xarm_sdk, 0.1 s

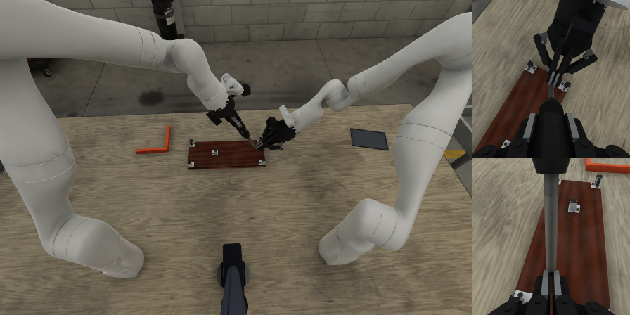R 440 -131 80, -13 75 -64, 99 17 0, 2. L 425 -42 219, 9 -45 -89, -88 -45 14, 28. Camera -90 -4 813, 55 -3 -84, -5 -100 0
right.set_servo_cartesian([440.1, -131.3, 79.9, -179.9, -49.8, 99.8])
right.set_gripper_position(20)
left.set_servo_cartesian([424.9, -41.6, 218.6, 171.0, -25.7, -58.9])
left.set_gripper_position(280)

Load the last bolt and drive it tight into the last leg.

right.set_servo_cartesian([440.1, -131.2, 79.9, -179.9, -49.8, 99.8])
right.set_gripper_position(0)
left.set_servo_cartesian([424.5, -41.9, 219.9, 166.2, -23.2, -44.4])
left.set_gripper_position(4)
